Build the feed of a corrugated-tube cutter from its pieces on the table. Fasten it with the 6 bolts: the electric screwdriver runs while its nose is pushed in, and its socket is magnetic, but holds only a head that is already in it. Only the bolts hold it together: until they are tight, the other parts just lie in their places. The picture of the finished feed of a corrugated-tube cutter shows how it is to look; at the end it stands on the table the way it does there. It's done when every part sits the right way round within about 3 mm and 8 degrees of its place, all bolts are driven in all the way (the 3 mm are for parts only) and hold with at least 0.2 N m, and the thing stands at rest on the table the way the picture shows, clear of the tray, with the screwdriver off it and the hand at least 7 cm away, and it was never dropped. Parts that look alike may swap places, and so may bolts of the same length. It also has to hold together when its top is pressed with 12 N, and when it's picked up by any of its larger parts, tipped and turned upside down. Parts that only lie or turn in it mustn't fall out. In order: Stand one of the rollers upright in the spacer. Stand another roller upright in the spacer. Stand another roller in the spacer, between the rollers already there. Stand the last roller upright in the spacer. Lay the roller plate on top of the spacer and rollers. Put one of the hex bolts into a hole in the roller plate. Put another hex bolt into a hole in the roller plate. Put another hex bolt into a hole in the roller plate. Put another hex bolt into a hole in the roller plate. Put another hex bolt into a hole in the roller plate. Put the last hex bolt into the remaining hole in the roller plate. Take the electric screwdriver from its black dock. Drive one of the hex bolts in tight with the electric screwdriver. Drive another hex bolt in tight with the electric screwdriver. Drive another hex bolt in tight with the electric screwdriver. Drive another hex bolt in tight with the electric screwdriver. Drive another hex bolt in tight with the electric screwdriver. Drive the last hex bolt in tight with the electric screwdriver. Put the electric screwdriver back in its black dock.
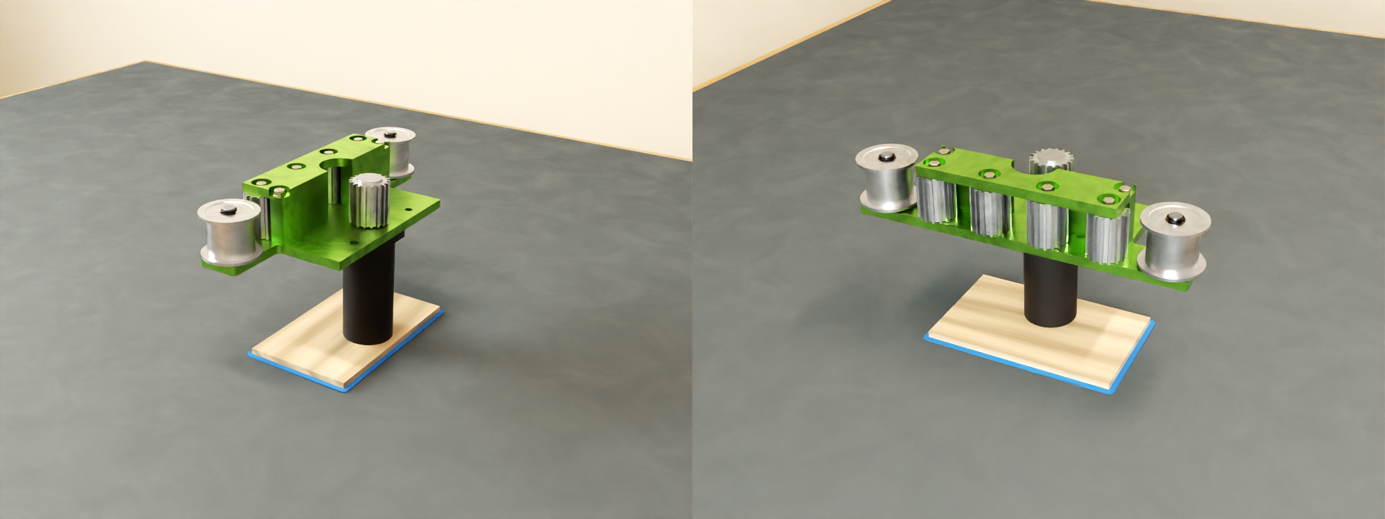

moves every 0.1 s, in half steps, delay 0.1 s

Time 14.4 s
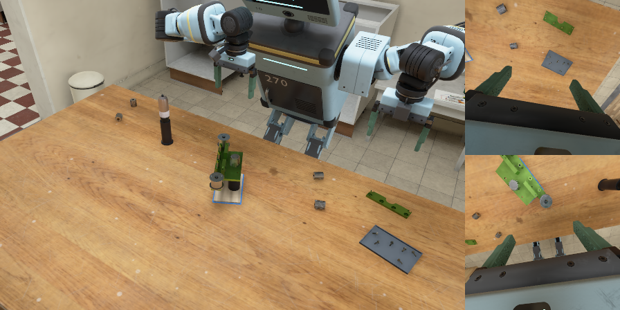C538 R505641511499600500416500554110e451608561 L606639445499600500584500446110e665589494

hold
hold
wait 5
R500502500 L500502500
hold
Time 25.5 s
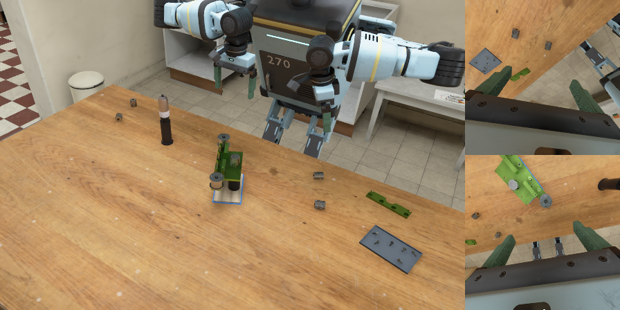C538 R505640511499600499416500554110e450596564 L572648484523597501505498600110e635596468

L505504492495500497500
hold
hold
hold
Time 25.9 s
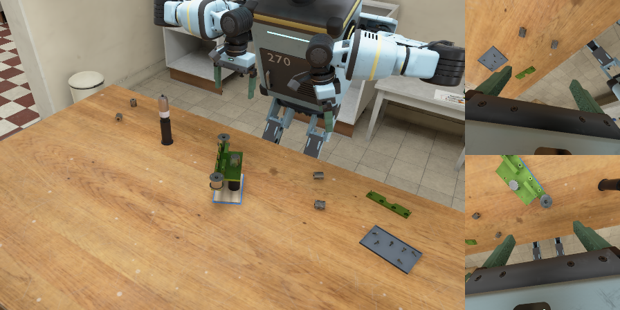C538 R505641511499600500416499554110e450596564 L573648483524597499505500600110e635596468

hold
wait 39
L500502500501502498495
L502508501
L505518503499500497484
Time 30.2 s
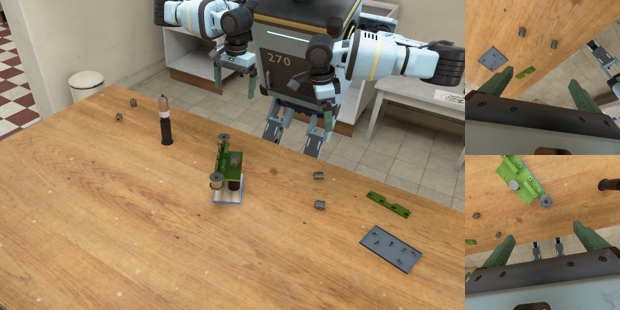C538 R505641511499600500416499554110e450596564 L573649484525597499506499600105e635597468

L509530508
L511542512499500497479
L516558512500500493500
L518570513498500492477
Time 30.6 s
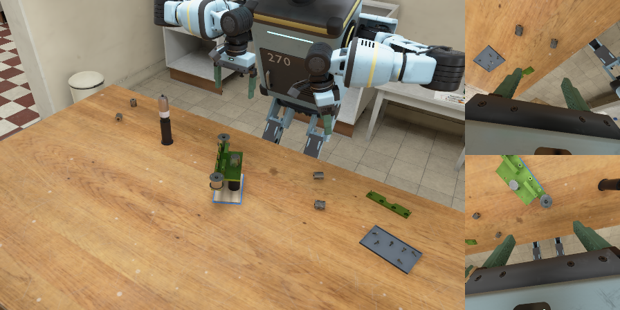C538 R505641511499600500416499554110e450596564 L575658486528596499505500600070e635601467

L520582517498500492500e492532495
L522592521501500491489
L521594523501500491500
L519594522499500490500
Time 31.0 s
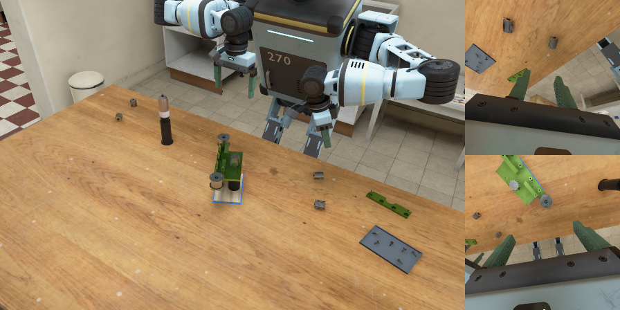C538 R505641511499600500416499554110e450596564 L580677490535594499505499600045e632610466

L516592520499500490500e475546494
L515590517500500493500
L511578512500500493500
L507564507499500494500
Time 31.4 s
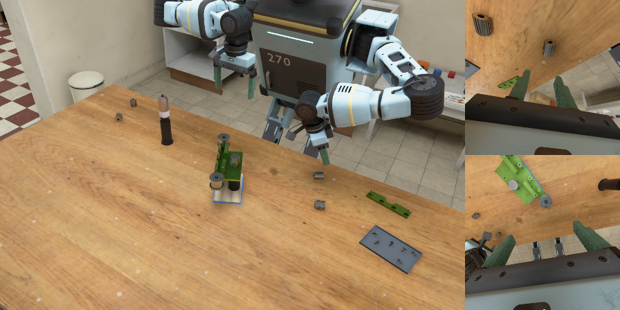C538 R505641511499600500416500554110e450596564 L583696493541591498505500600045e627620465

L506552506
L504540505499500497500
L502526504
L501514503
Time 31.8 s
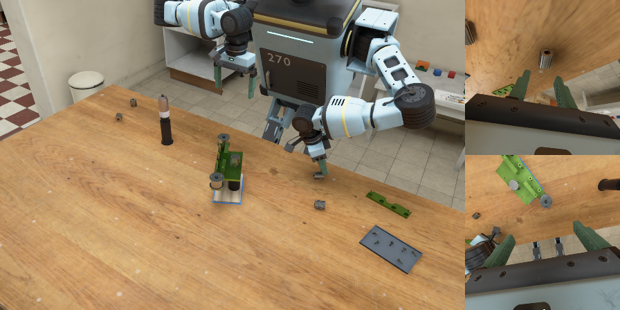C538 R505641511499600500416499554110e450596564 L584705495544590498505500600045e624626465

L500506500
hold
hold
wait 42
L498498499501500498500
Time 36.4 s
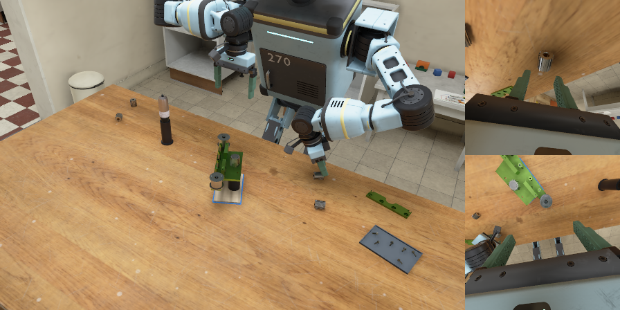C538 R505641511499600500416499554110e450596564 L584706495543590498505500600045e624626465

L496494500500500496503e483492497
L487494499499498490500
L479496499500496486495
L475502498500494481500
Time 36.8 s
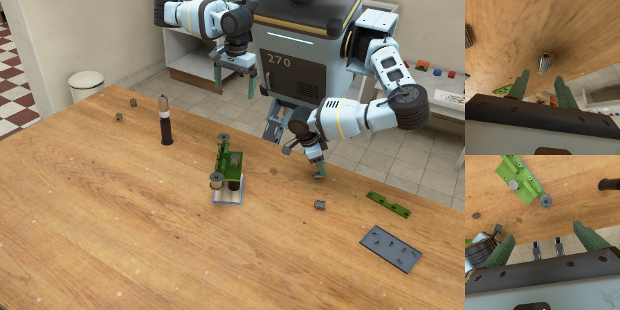C538 R505641511499600500416499554110e450597564 L581705494549587499504499600042e618626465

L475510498501494477500
L477516499499494476500
L483522501499496478500
L492526502499496483500
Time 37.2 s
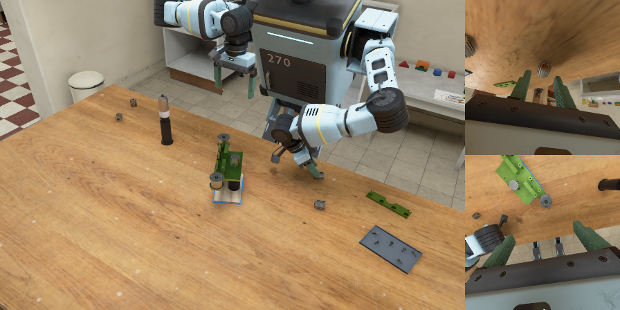C538 R505641511499600500416499554110e450597564 L577708494564577501499499600042e605630467

L497526501499498487500
L500524500500498493500
L503516499
L503510499
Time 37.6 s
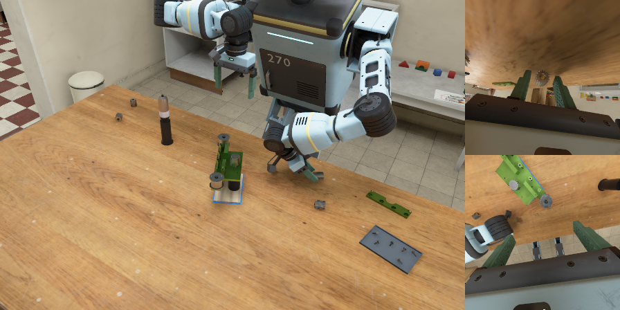C538 R505641511499600500416499554110e450597564 L577713494569573502498499600042e601634468

hold
hold
L500500500500500500460
L500500500500500500460
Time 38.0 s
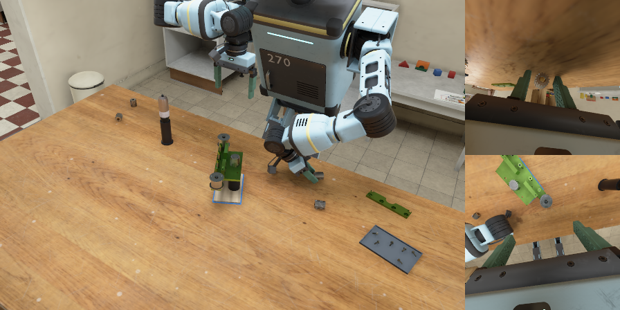C538 R505641511499600500416499554110e450597564 L577714494568573502498499600035e601635469

L500500500500500500464
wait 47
L500498500
R498500499498502499500 L500496500
R494500498494504498493 L500492500
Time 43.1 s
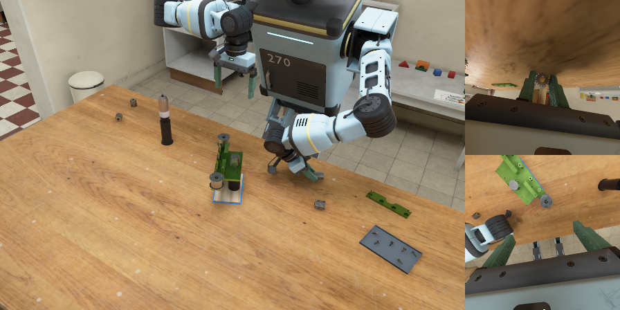C538 R505641511499600500416500555110e450597564 L577713494568573502498499600025e601634468

R490502496489506498500 L493482503502496501500
R489504495488508497487 L488474504504492505500
R484504495484512495500 L480466506506488509500
R480504494478516493485 L474458507508484510500
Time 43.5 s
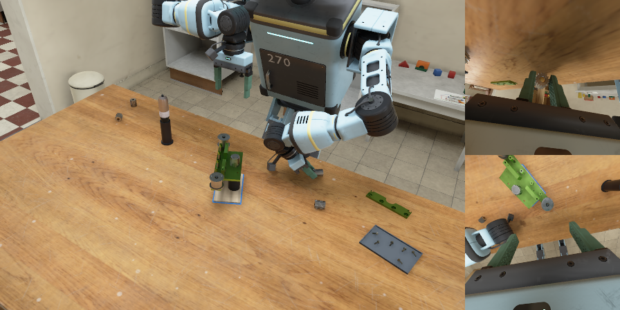C538 R503642510501600492419506559093e446598569 L575709495566575506494497600025e603632467

R475504494475518491500 L468450510511480512500
R475506491471518489483 L461444513512476515500
R474506488473518487500 L455444512514474516500
R473506490473518487488 L450444511515472517500
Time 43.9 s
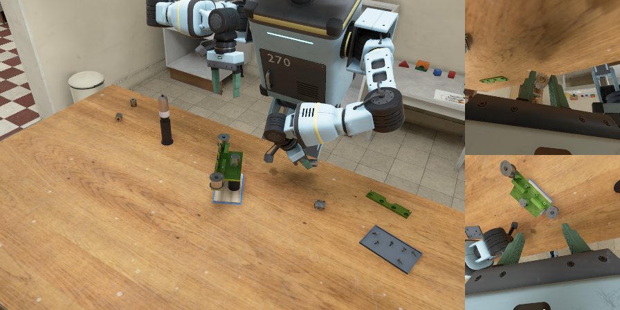C538 R498643508506596472429524566062e439603579 L567698497556580522479488597025e607627466

R472504492471518486500 L448444512516470515500
R471504493472518485494 L445442512516470515500e507480497
R470504491473518483500 L442444513518470516500
R470504491473518483500 L441446515518470516500
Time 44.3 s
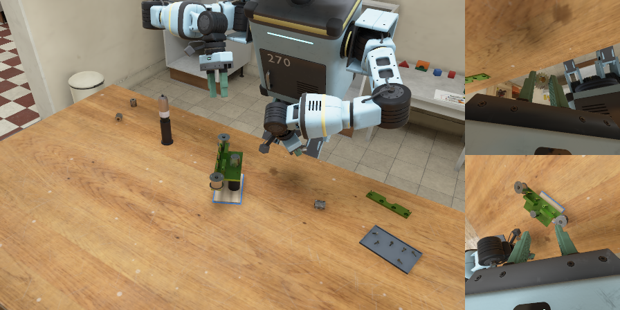C538 R491644506511587452442545568046e434609591 L555685500539582542461473588025e609623465

R472504492473518483500 L441448515519472515500
R473502495473516483500 L438448513518472513500
R473502495472514480500 L436448512519472515500
R470502495473514478503 L436448512520470513500
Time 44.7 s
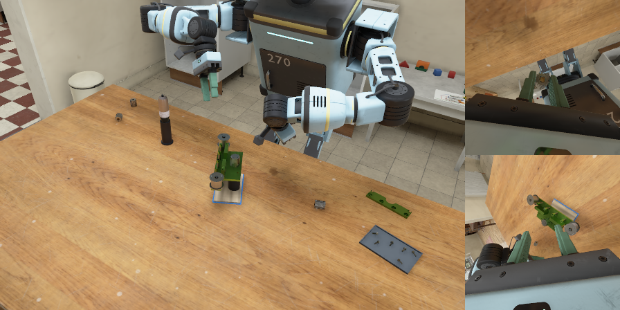C538 R485644505514573434458565563046e430616603 L542674503519578560447457573025e608623465

R471502493473514478500 L436450512520470513500
R474500493473512478500 L434450510520472513500
R473502495473512478496e500524552 L433448512522472514500
R471502493473512476500 L433448512523472512500
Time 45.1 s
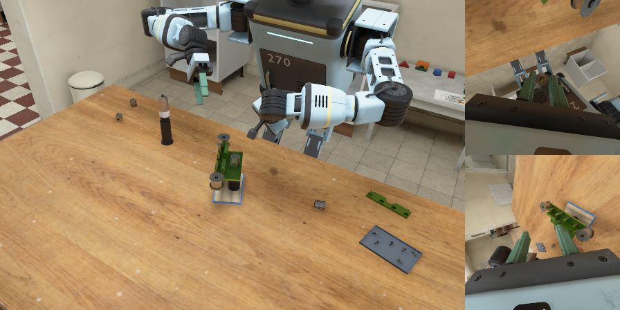C538 R480644504517558421473580553049e430622612 L530664505500570571439444555025e607624466

R471500493473510476500 L433450512523474512500
R472500492474508477500 L432454514523474512500
R478498491476506478500 L433452512523472512500
R484498488478506479500 L435452513524474511500
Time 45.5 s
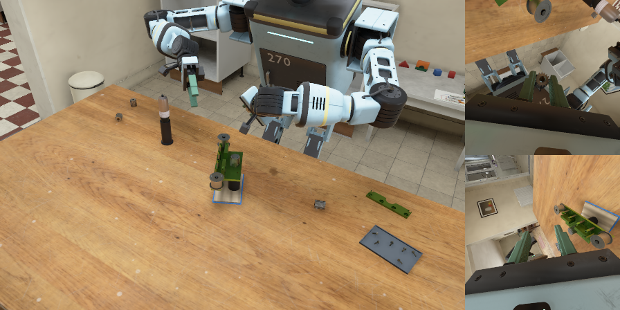C538 R473644502520536409494593535045e431629623 L513652508476554581436429529025e603626467

R493498489481504481500 L432454514526474512500
R499498490484504485500 L428458513526474512500
R504498490488504490500 L428462513524476511500e473514509
R506498490493502493500 L430466513521480511500
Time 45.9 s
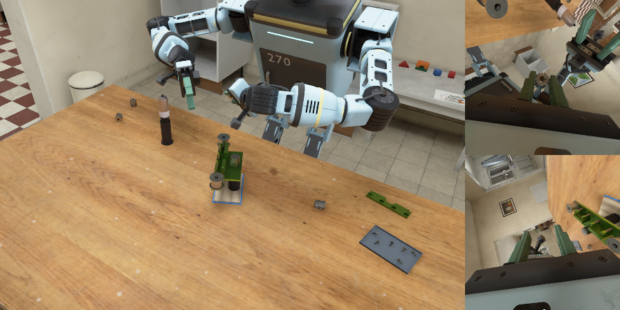C538 R472644500521521404508597523045e433637623 L498642510457536583439421502025e597630469

R507496493496500495500 L439474511518482509500
R509496494 L447480509516484508500
Re503514495 L458486507513490506500
L468494506508494503500
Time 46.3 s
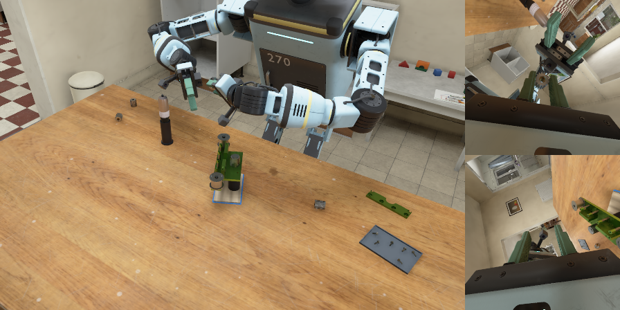C538 R473643498521517404511597520045e434640622 L485636513445522581445418484025e591633471

L479498508504496500500
L488500504502498501500
L494502501
hold
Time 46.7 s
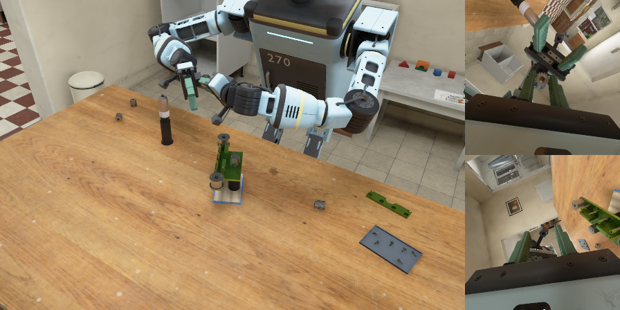C538 R473643498521518404510597520045e434641622 L481636514443519580446418481025e589634472

hold
hold
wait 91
R497500501 L503500499
R493502503 L508498498499498502500
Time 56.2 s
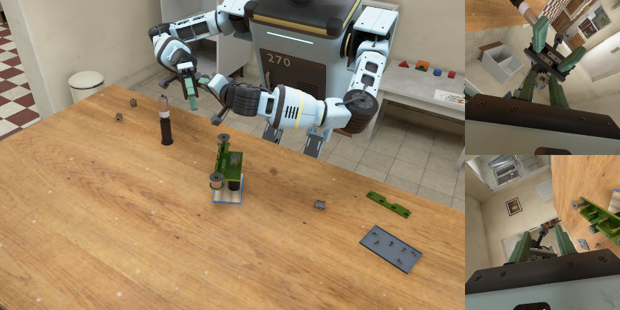C538 R473643498521518404511597520045e434640622 L481636514443519580446418481025e589634472

R486502508501500498500 L512500496493498503500
R479502510504502498500e498490518 L515504491487498506500
R470502517509502496500 L517508485477498509500
R464504523514502492500 L520512480468498513500
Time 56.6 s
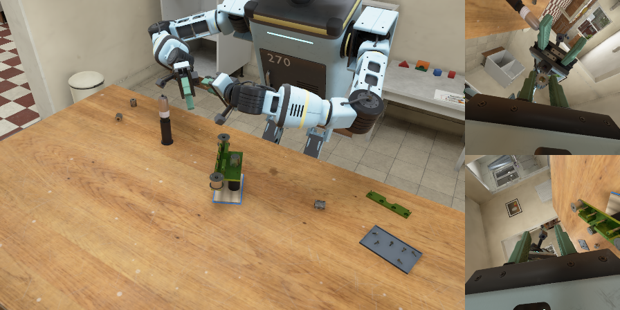C538 R469644500520521404513596524045e433637626 L484637512441524577450414488025e593633470

R456504529518502490500 L523518474460500515500
R451508536523504486500 L523524472452500517500
R448508541527506484500 L519530470443502519500
R449510543531506484500 L516534467441502519500
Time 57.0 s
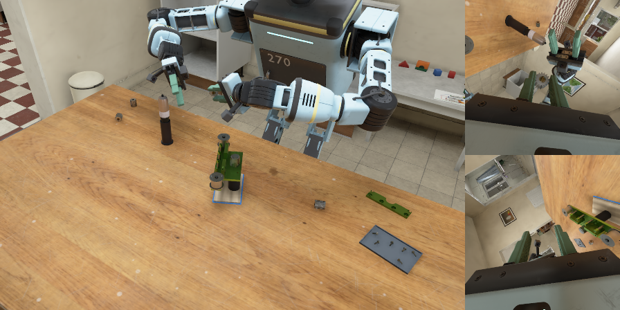C538 R459645508520534408523590538045e432625633 L489642506437542565461410520025e600627467

R450512546534508484500 L510538466438506515500
R451516547532508483500 L507540467438508513500
R452518550532510483500 L504542467439510511500
R453520548534512484500 L503542469438512508500e502460497
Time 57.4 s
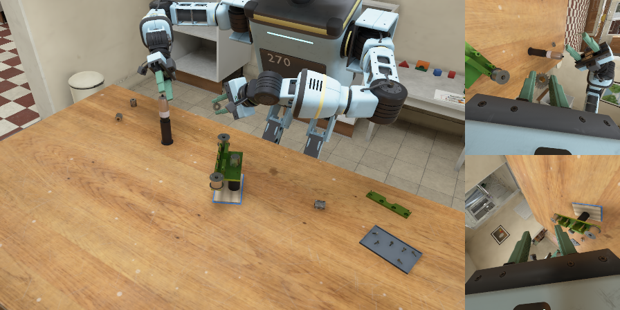C538 R449648517520551416534577555045e433621639 L490650499434559547471422556025e603622466

R453522548533514485500 L504542472439514504500
R452522550532514487500 L504540472440516502500
R451524552532514487500 L504538474443516500500
R452526553532516487500 L503538476446516496500
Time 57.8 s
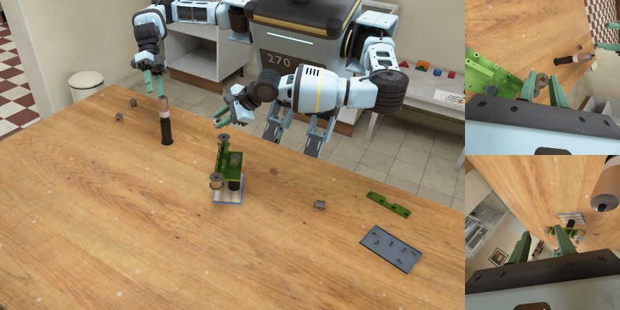C538 R437654529518570431549554568045e434619644 L491660493437574521483460590025e602613466

R454528554532516490500 L503538481451516495500
R455528552532518490500 L503534483457514494500
R455528552531520491500 L504532486465512495500
R455528552533520493500 L502530489474510496500
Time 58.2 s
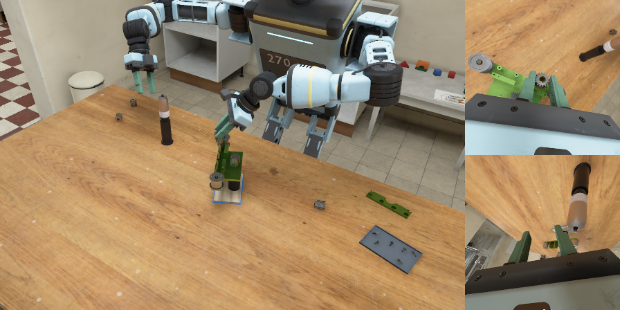C538 R427660541516583447563533571045e435618645 L492668489441581502493492599025e598610467

R454530551532520494500 L502526494482506495500
R453530548532520494500 L500520496488504497500
R455532549531520496500 L499514497494502498500e493496503
R457532549532520499500 L500512500
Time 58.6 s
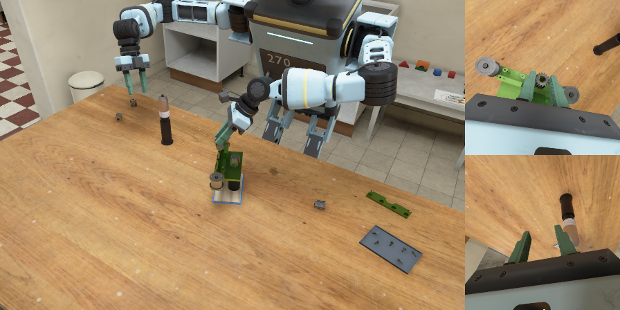C538 R417666552513593465574514566045e434619644 L492672488443582496496502600025e596610468

R459534550532522499500 L500508500498500499500
R460536548532522499500
R459534550531524500500
R459536550529524502500
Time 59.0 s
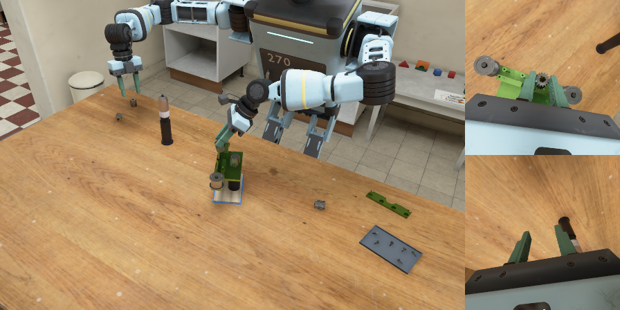C538 R408673562510598486585499553045e433620641 L492674488443582496496503600025e595610468

R459540550530522505500
R460542548529522507500e495502482
R462542549529524507500
R465540549528524508500
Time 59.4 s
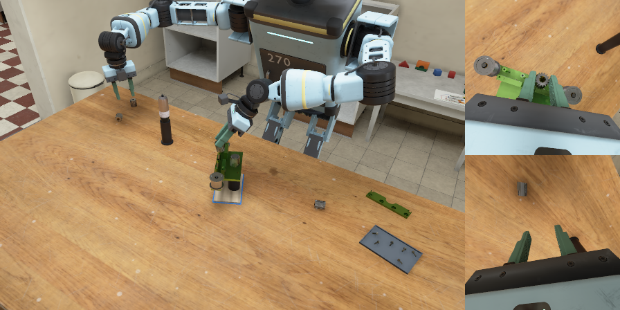C538 R399682573506600506593492537045e432621637 L492673488443582496496503600025e595610468

R467544545530522509500
R464548541529522511500
R468552536527522510500
R470552536526520512500
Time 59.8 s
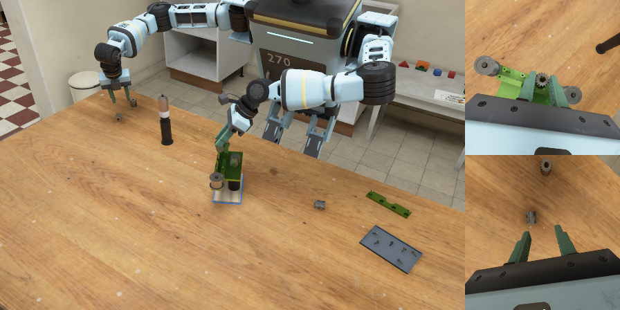C538 R393691582502597524598493521045e432623634 L492673488443582496496503600025e595610468

R476546530523518512500
R483542523518514509500
R490536515514510509500
R493532512510508506500
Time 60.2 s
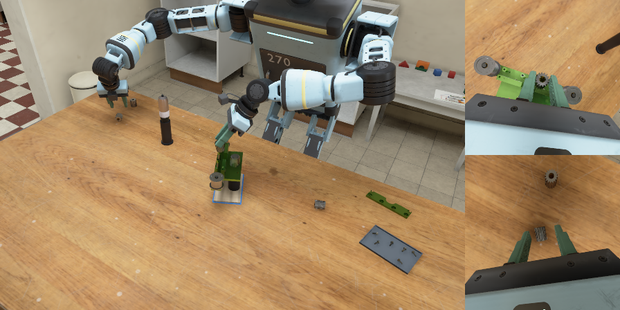C538 R388702588499592540600498507045e431629626 L492673488443582496496503600025e595610468

R494522506507506504500
R499516502
R500510500
hold
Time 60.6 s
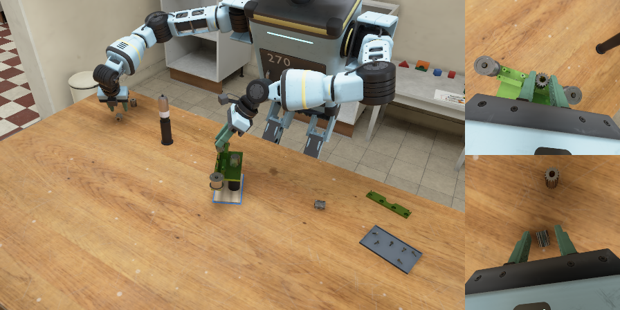C538 R387706588498590543600500504045e431630624 L492673488443582496496503600025e595610468

R500500500
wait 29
L497502501
L493508500
L494512501501500503500
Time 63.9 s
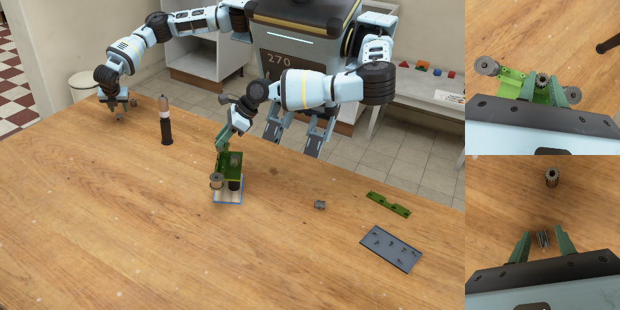C538 R387706588498590543600500504045e431630624 L492674488443582496496503600025e594610468

L497512501
L500508500500500500500
L503506499
hold
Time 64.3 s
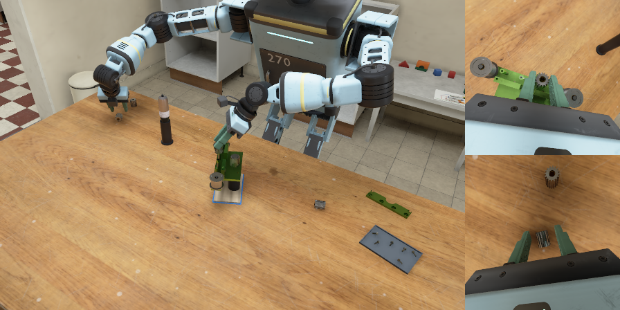C538 R387706588498590543600500504045e431630624 L491675488442582496496503600025e594611468

L504506500
hold
L504502500
L504504500500500500500
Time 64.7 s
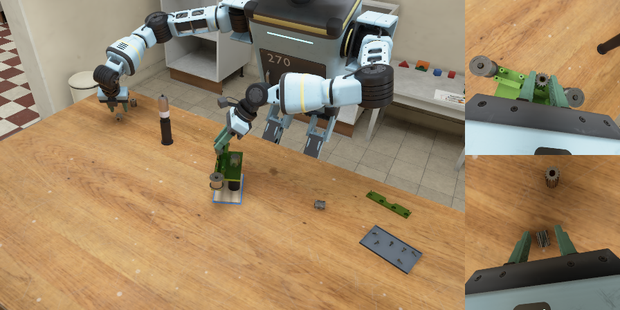C538 R387706588498590543600500504045e431630624 L491676488442582496496503600025e595612468

L504506500501500503500
L504506500500500507500
L503504502501500510500
L501504503503500507500
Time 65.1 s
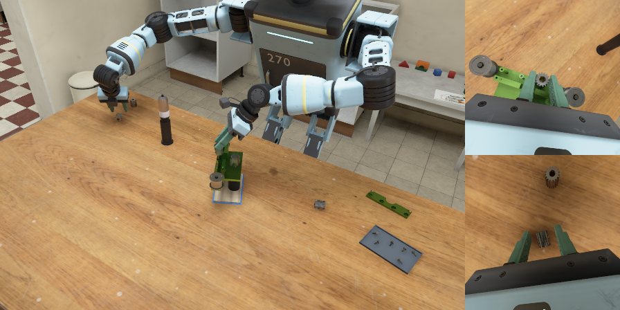C538 R387706588498590543600500504045e431630624 L492676488440580496496503600025e596613467

L497502501
hold
L496502500
L498502499501502503500
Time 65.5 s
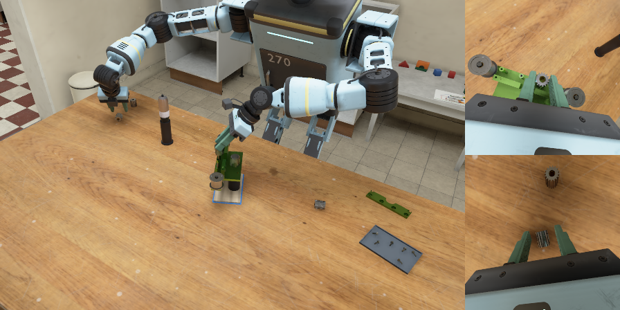C538 R388706588498590543600500504045e431630624 L492677488438578496496501600025e598614467

L501504498500502504500
L503504499499500509500
L503502499500500512500
L503500499503500514500
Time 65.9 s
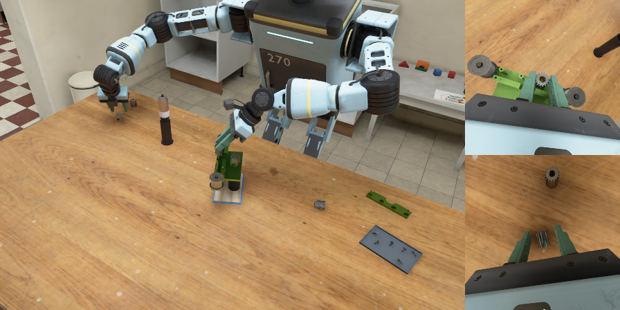C538 R387706588498590543600500504045e431630624 L492677488435575497497502600025e599616467

L503500499502500515500
L502500501501500513500
hold
hold
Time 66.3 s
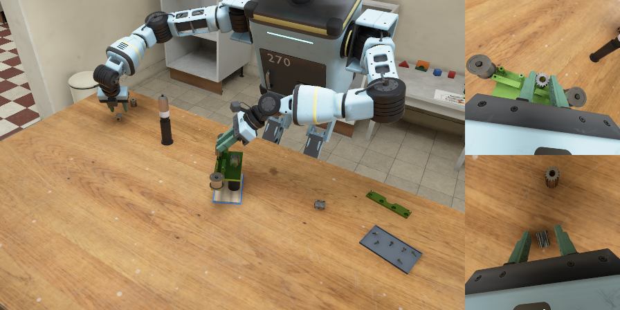C538 R387706588498590543600500504045e431630624 L493677488427568498497500600025e604622466

hold
Le525660528
L500502500
L500500500500500500500e498484499
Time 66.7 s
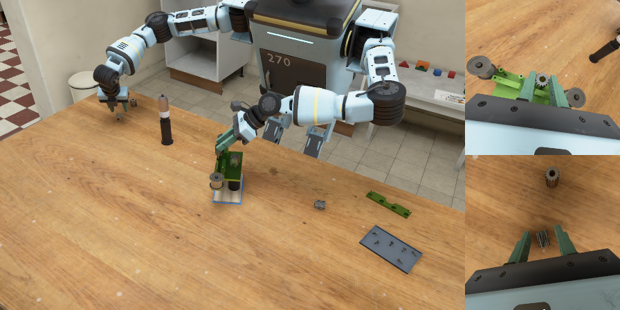C538 R387706588498590543600500504045e431631624 L492677488427568497496501600025e607638468

L500498500502500501500
hold
hold
hold
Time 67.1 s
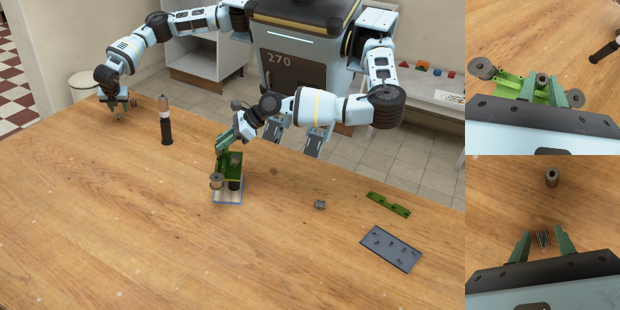C538 R387706589498590543600500504045e431630624 L492676488427568497496500600025e605626466

L502500501
hold
hold
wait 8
L503502499499500497500
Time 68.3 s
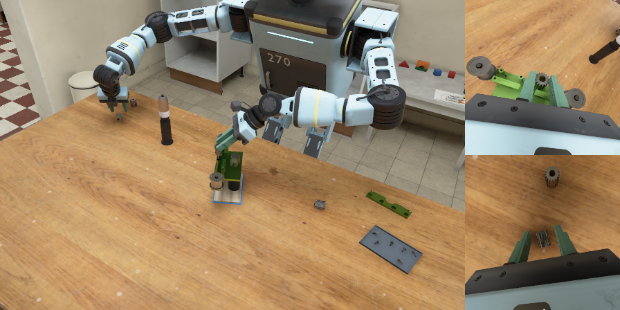C538 R387706588498590543600500504045e431630624 L492676488426568497496500600025e605626466

L501504498500500496500
L498504499500500493500
L494504498498500492500
L494504501499500494500
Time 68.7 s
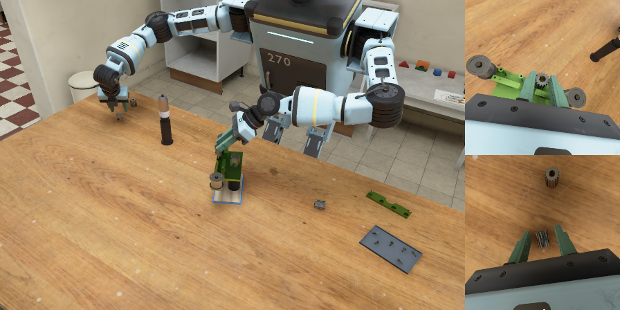C538 R388706588498590543600500504045e431630624 L492677487430571497497501600025e603625467

L495506504
L497506505
L500504504
L502504504502500501500
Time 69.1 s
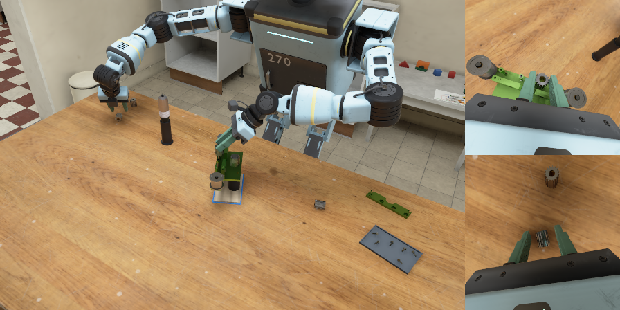C538 R388706588498590543600500504045e431630624 L492677488430571497496501600025e603625467

L503504502501500506500
L502502501501500510500
L502500501502500511500
L502500501503502514500
